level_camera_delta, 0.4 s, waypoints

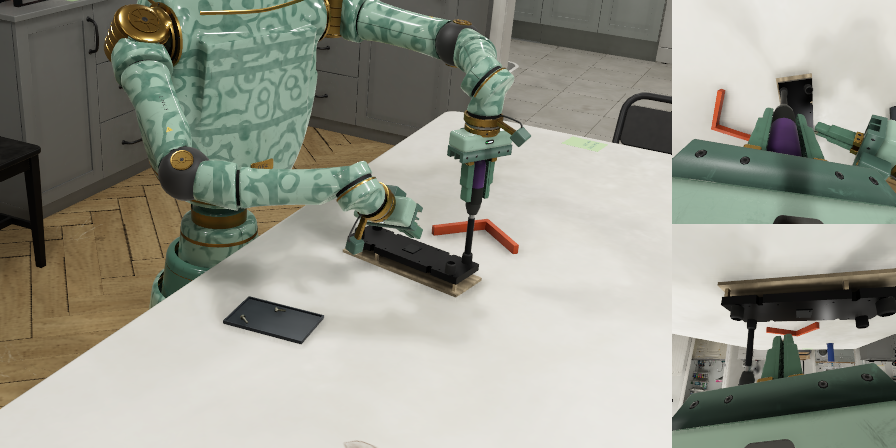R 179 752 1601, 57 63 52, -77 20 61, 3. L 286 671 1607, 0 100 0, -87 0 -50, 31. Base. Camera 851, 2 42 91, 100 -5 0

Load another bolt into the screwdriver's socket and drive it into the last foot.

R528533525520519514497 L500506500500500500470
